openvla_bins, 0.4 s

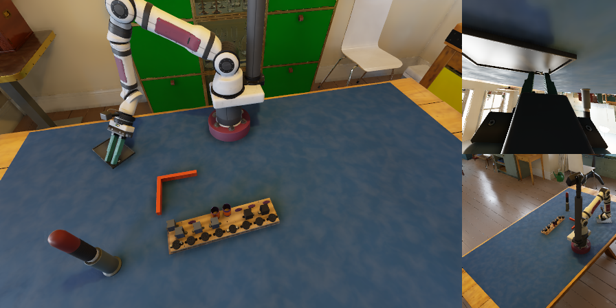R -434 20 777, -34 94 7, 89 34 -31, 20. Camera 614, -3 -64 -77

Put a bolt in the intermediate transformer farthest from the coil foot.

128 128 128 128 128 128 54
